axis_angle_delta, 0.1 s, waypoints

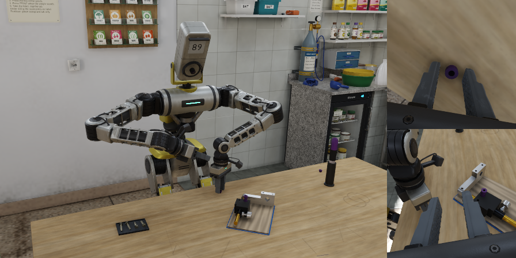R 427 -105 233, 0 89 -45, 99 7 14, 27. L 330 32 20, 0 0 -100, 48 -88 0, 30. Base. Camera 1633 -760 779, -85 43 -30, 45 90 1

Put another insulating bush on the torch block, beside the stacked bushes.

right position: 0.0 0.0 0.0
left position: 0.0 0.0 0.0; gripper: 0.0
base: 0.0 0.0 0.0
